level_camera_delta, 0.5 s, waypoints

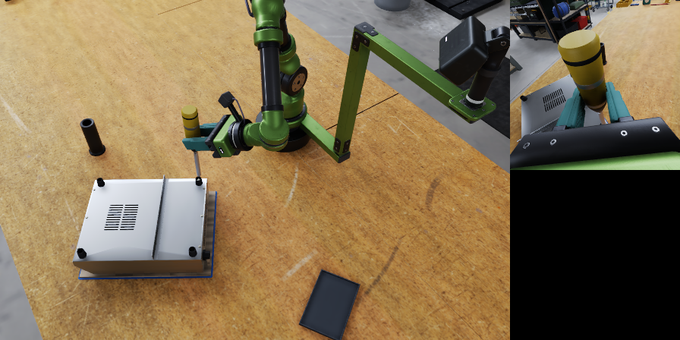R -147 766 769, -84 41 36, 40 0 92, 36. Camera 997, 0 75 66, 100 1 0

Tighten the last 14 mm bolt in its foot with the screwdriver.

R498507496500500500490
